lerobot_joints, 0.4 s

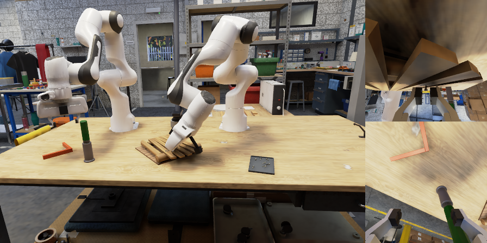R joints 46 2 -56 143 3 36 -46, 521 -441 179, 1 0 -100, -56 83 0, 80. L joints -1 33 29 125 42 29 -124, 517 50 59, -19 -53 -82, 94 -34 0, 12. Camera 1460 198 436, -96 -11 -26, -10 99 -4
{"right_j1.pos": 46.2, "right_j2.pos": 1.8, "right_j3.pos": -55.9, "right_j4.pos": 143.1, "right_j5.pos": 2.7, "right_j6.pos": 35.9, "right_j7.pos": -46.1, "right_grip.pos": 99, "left_j1.pos": -0.6, "left_j2.pos": 33.2, "left_j3.pos": 29.3, "left_j4.pos": 125.3, "left_j5.pos": 42.2, "left_j6.pos": 28.7, "left_j7.pos": -123.7, "left_grip.pos": 15}

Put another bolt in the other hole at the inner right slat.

{"right_j1.pos": 46.2, "right_j2.pos": 1.8, "right_j3.pos": -55.9, "right_j4.pos": 143.1, "right_j5.pos": 3.1, "right_j6.pos": 36.0, "right_j7.pos": -46.5, "right_grip.pos": 99, "left_j1.pos": -0.7, "left_j2.pos": 32.9, "left_j3.pos": 29.4, "left_j4.pos": 125.4, "left_j5.pos": 42.2, "left_j6.pos": 28.8, "left_j7.pos": -123.5, "left_grip.pos": 15}
